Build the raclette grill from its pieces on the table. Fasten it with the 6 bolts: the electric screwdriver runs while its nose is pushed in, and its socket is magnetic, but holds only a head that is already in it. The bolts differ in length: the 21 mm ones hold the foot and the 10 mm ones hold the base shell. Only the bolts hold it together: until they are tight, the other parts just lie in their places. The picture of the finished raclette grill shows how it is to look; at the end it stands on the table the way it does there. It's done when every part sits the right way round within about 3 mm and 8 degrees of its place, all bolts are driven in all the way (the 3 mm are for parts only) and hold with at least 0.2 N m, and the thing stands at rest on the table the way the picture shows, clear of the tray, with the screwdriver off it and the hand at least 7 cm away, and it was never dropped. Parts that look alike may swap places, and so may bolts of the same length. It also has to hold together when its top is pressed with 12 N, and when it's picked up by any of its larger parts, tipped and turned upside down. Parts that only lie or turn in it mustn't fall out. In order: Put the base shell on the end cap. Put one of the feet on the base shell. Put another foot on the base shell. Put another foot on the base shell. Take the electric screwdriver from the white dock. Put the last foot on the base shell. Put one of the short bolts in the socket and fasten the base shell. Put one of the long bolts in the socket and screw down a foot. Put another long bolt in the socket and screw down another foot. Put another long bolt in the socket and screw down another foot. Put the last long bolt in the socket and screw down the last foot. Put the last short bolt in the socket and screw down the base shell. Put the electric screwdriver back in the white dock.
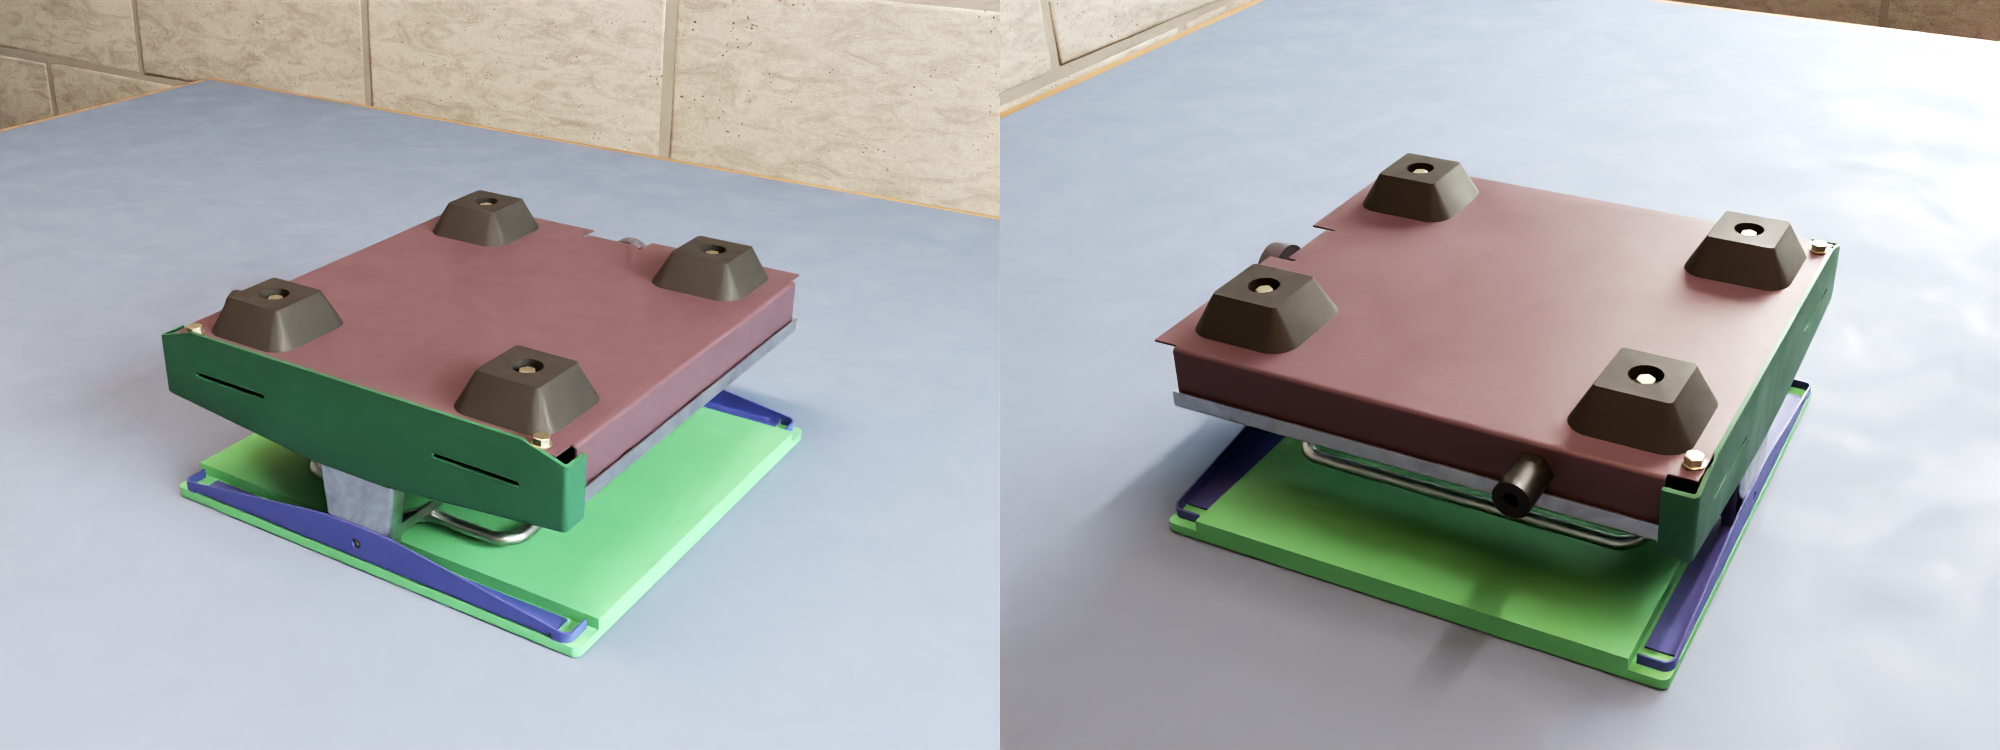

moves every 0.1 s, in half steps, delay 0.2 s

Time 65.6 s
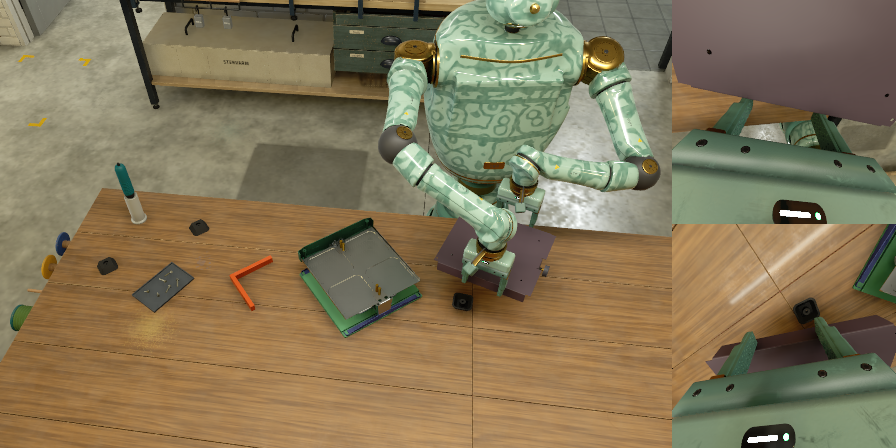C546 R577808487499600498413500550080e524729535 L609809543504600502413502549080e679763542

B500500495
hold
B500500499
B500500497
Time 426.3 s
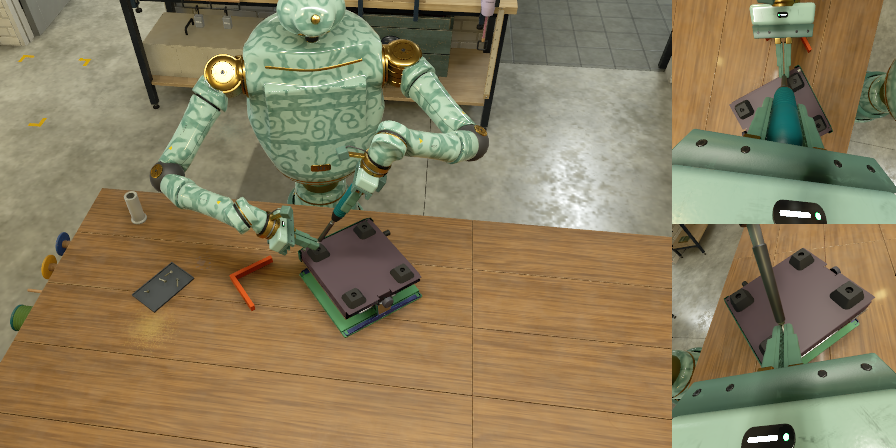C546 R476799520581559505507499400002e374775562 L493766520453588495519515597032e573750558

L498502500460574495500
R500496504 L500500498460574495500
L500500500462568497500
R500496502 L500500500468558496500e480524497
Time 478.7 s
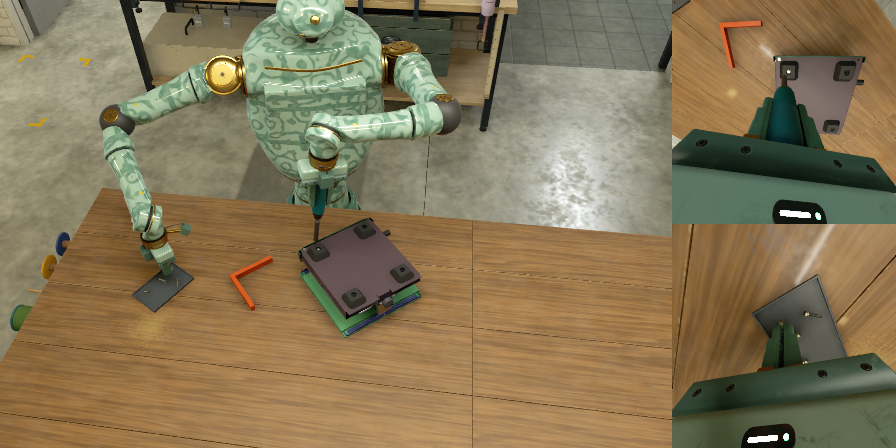C546 R368836530501600498556498417002e341749590 L479767524485599497593515534031e555720549

R615468487503516482500 L549502484509474533500
R611470488503516484500 L529504492505484520500
R611470488505516484500 L512502495503492510500
R609468486505516482500
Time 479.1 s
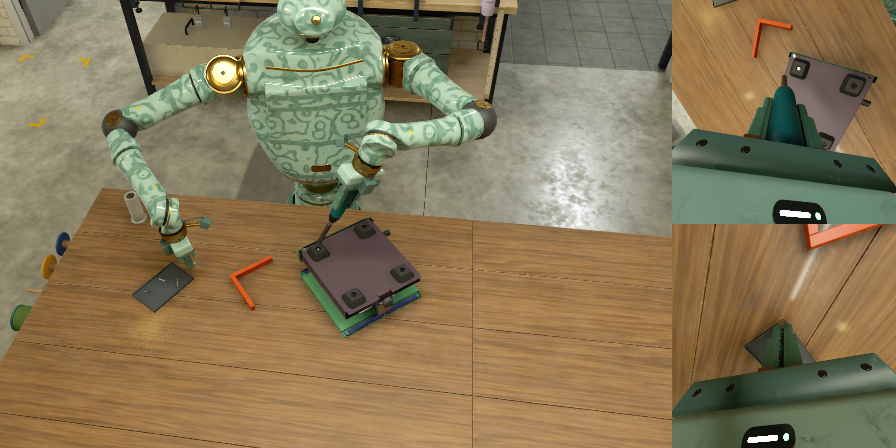C546 R389828527512599499547494412002e344751585 L491766519457590495573539556031e576731558

R605468486505516482500
R603466486505516484500
R605464486505516484500
R605466486505514484500
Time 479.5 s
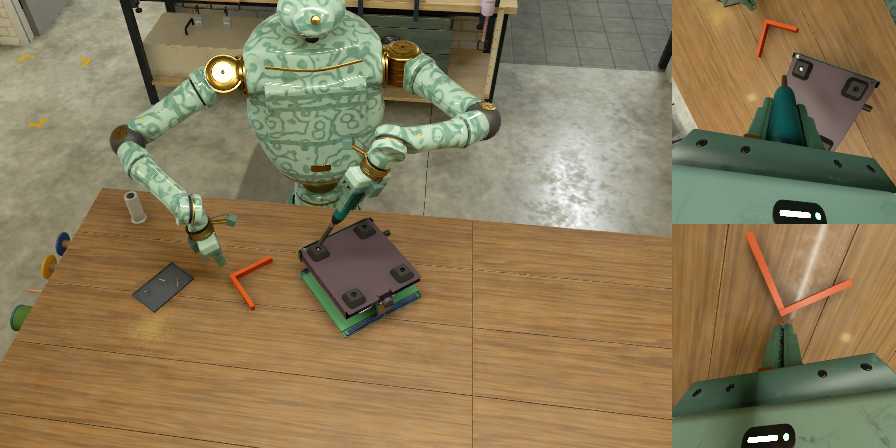C546 R412821524524597500535492407002e350757576 L493766518453588494570541559031e579733559

R607468486507514483500
R608468490507516483500
R610466490507516483500
R610466490507514483500
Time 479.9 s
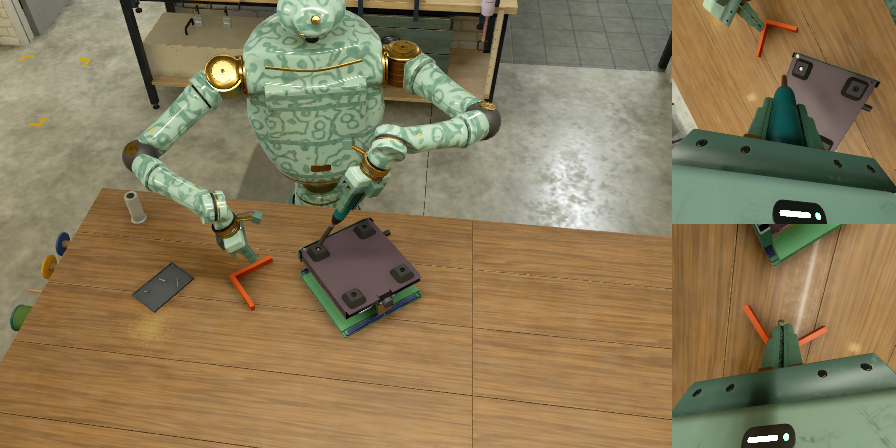C546 R435814521535594502524493403002e359762566 L493766518453588494570541559031e579733559

R610466490507514483500
R604468490507514483500
R586470496505510488500
R566474499
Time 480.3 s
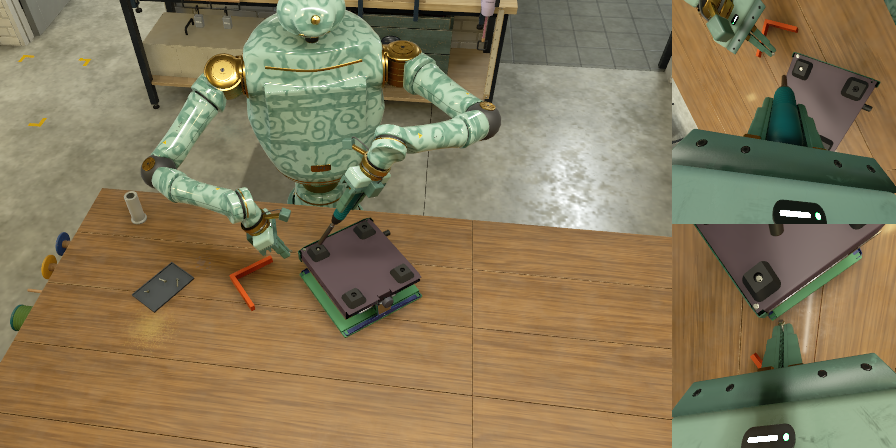C546 R459807519546589503512497401002e373767557 L493766518453588494570541559031e579733559

R540482503500502498500
R522488502
R508492503
R502496502
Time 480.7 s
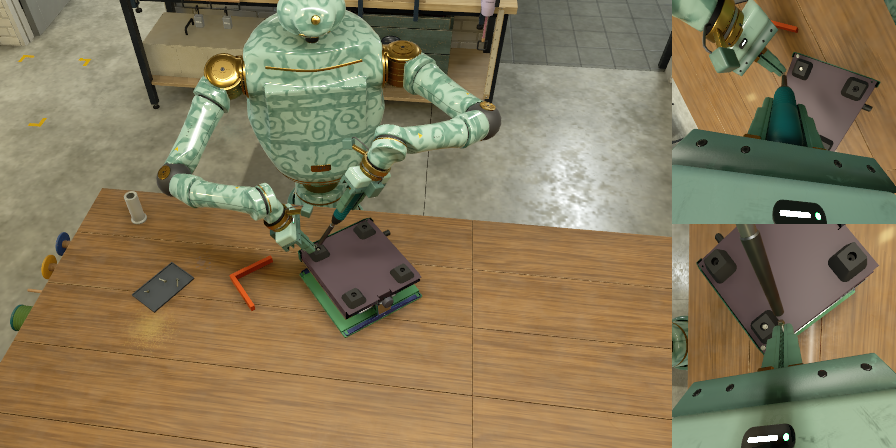C546 R473802518550586503507499400002e382768552 L493766518453588494570541559031e579733559

hold
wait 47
R502500502
R504500500
R504500500
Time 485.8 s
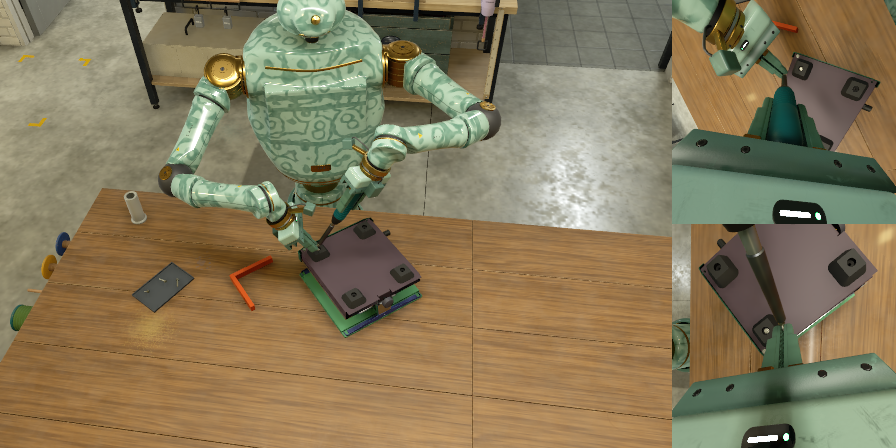C546 R474801518551586503507499400002e383768551 L493766518453588494570541559031e579733559

R504496500
R506494502
R506492502
R502494502
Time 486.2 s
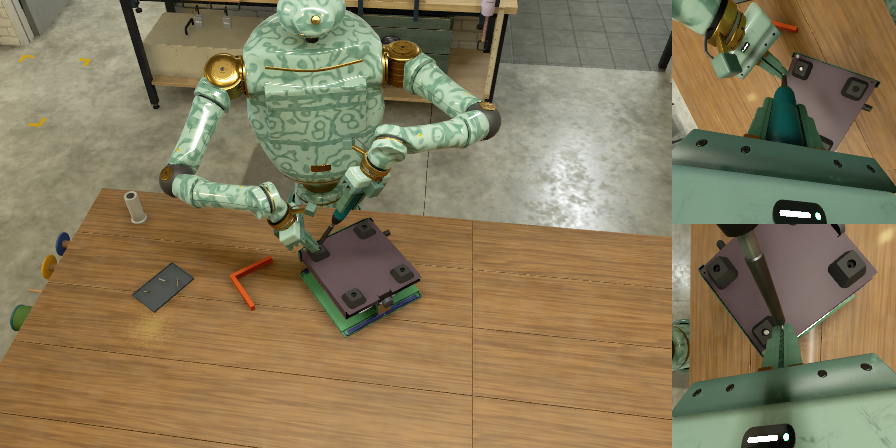C546 R475801518551586503507499400002e384768551 L493766518453588494570541559031e579733559

R498494502
R494492500
R494492500 L500498502
R498496500499500488500
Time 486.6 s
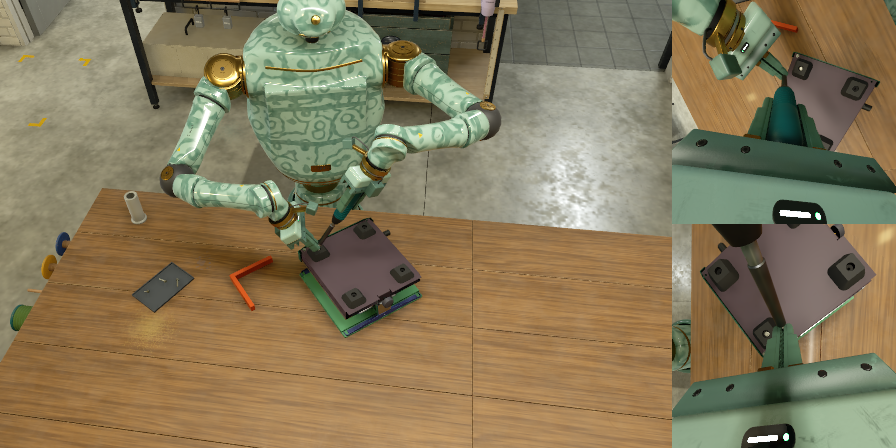C546 R476800518551586503507499400002e384768551 L493766518453588494570541559031e579733559

R504500502500500474500
R506502502501500464500
R506502502503500462500
R506502502503500462500
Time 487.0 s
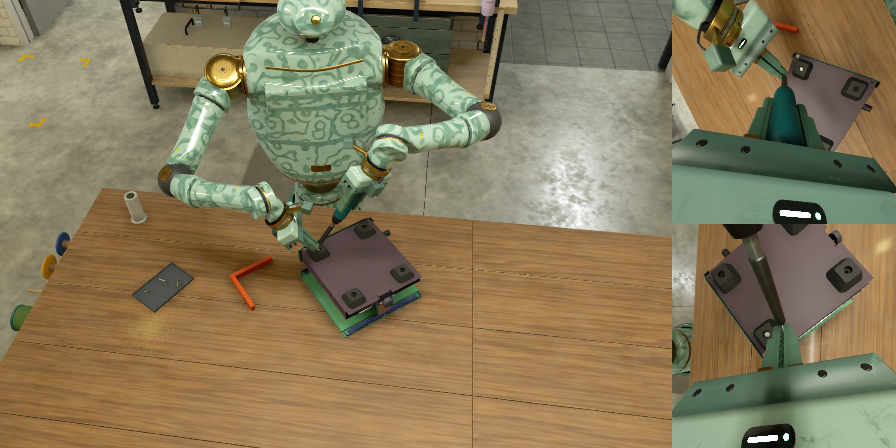C546 R475799518558582503507498400002e382770553 L493766518453588494570541559031e579733559

R506500504503500462500 L500498502500498500500
R504498502502500474500 L500498502512478501500
L500500502528448502500
R502496502500500498500 L500498504536430503500
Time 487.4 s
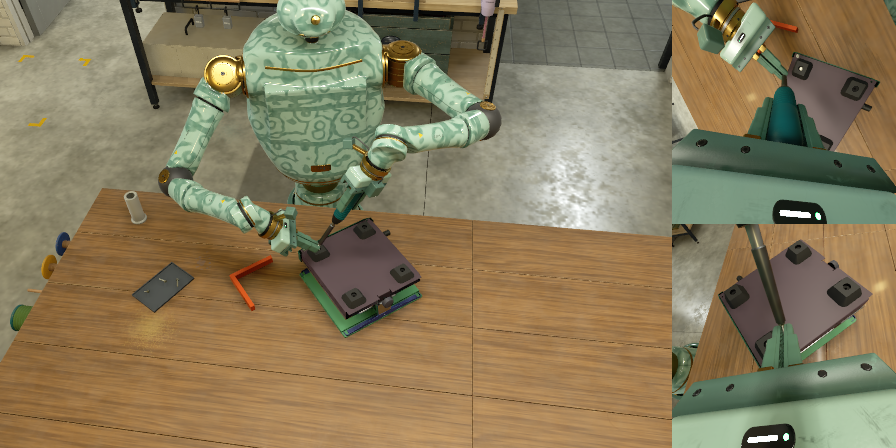C546 R476800518578562505507499400002e379780562 L493766518453588494570541559031e579733559

R504496504 L500500504538426503500
L500500504540426503500
L500498504540426503500
L500496504536430503500
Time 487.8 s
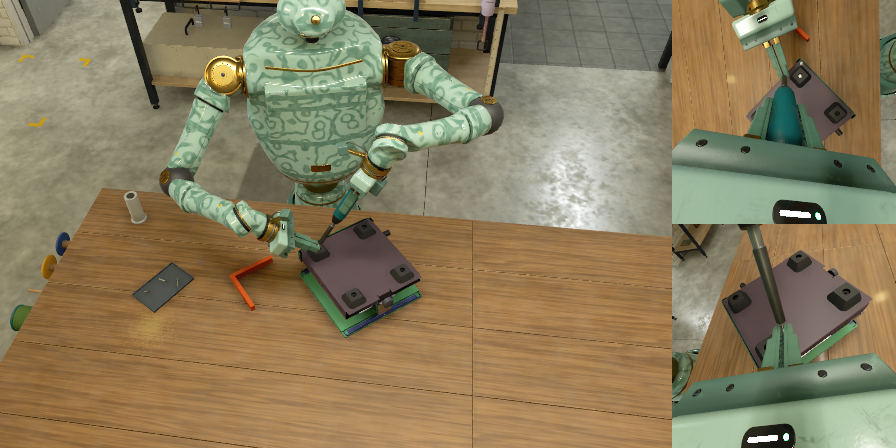C546 R477799518581558505507499400002e379781564 L494766519454588494534524591031e580729560

L500496504534438503500
L500496502524458502500
L498496500510482501500
hold
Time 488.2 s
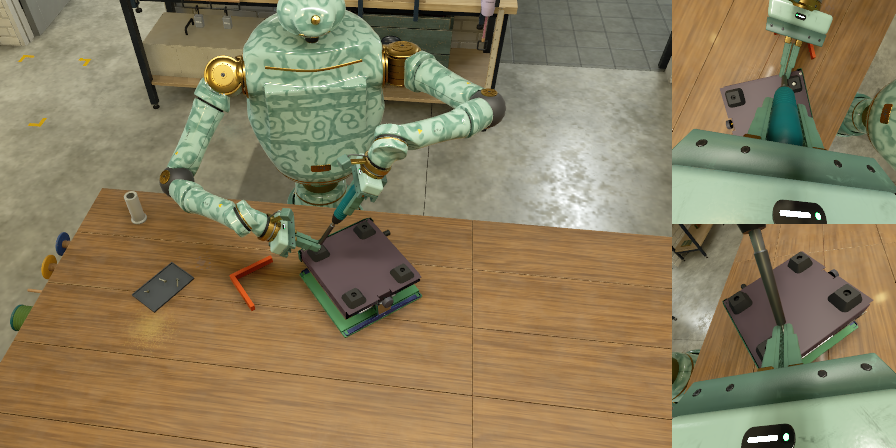C546 R477799518581558505507499400002e379781564 L494767519454589496484497599031e580724561

L500498502
hold
hold
hold
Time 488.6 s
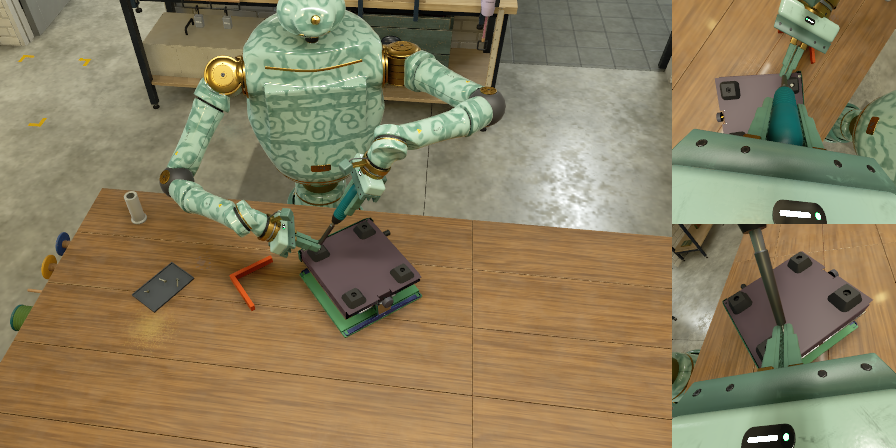C546 R477799518581558505507499400002e379781564 L494767519454589496476492597031e580723561

hold
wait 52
R500500500500500500515
R500500500500500500512
hold
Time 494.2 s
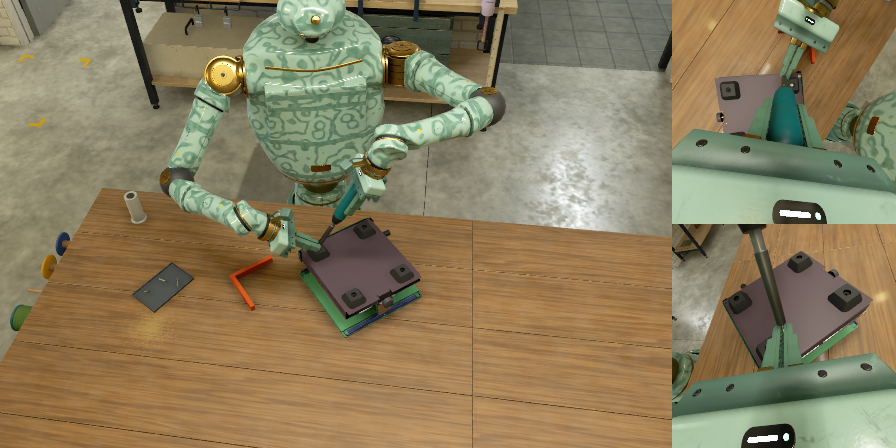C546 R477799518581558505507499400003e379781564 L494767519454589496476492597031e580724561

R500498502
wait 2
R494496500
R472490498 L502496502
R450484496500500502503 L506494504
